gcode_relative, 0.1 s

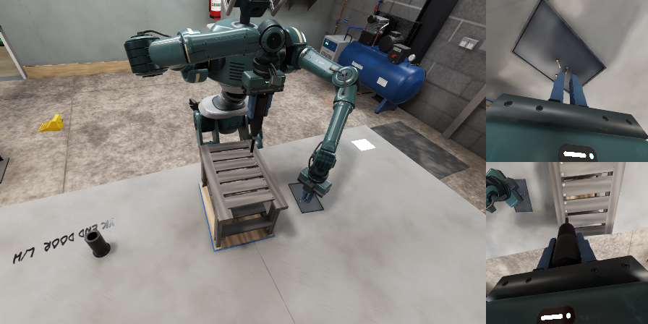R 401 -111 371, 0 0 -100, 0 -100 0, 37. L 538 94 31, 1 1 -100, 95 31 1, 12. Base. Camera 914 -435 735, -63 36 -69, 41 90 10

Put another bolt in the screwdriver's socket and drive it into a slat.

T1 G91 G1 X0.1 Y0.0 Z-1.7 A0.0 B0.0 C0.0 S0.5
